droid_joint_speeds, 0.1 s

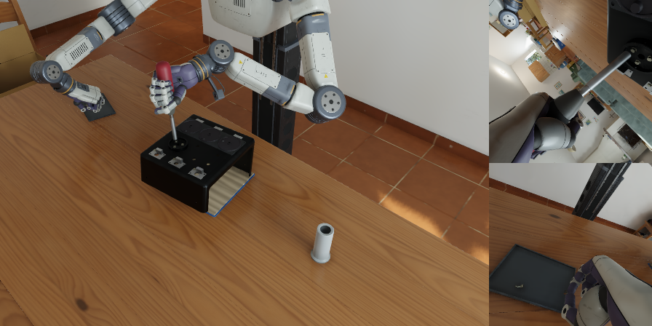R joints 57 22 -54 45 70 -113 -133, 548 -275 789, -3 -18 -98, -90 43 -5, 0, tips 18 39 106, 19 52 108, 7 45 62, -10 43 56, -22 42 51. L joints 25 37 -36 127 -9 -60 -46, 596 198 1042, 86 50 -6, -48 85 20, 0, tips 36 -65 102, 20 -35 73, 5 -33 72, -9 -29 70, -21 -28 67. Torso joints 704. Base. Camera 1078 919 1611, -55 -50 -66, -67 74 0

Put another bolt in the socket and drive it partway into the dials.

[-0.03, 0.03, 0.12, 0.02, 0.10, 0.02, 0.10, 1.00, 0.000, 0.000, 0.000, 0.000, 0.000, 0.000, 0.000, 0.000, 0.000, 0.000, 0.000, 0.000, 0.000, 0.000, 0.000, 0.09, -0.05, -0.04, 0.00, 0.09, -0.02, -0.05, 1.00, 0.000, 0.000, 0.000, 0.000, 0.000, 0.000, 0.000, 0.000, 0.000, 0.000, 0.000, 0.000, 0.000, 0.000, 0.000, 0.000, 0.000, 0.000, 0.00]
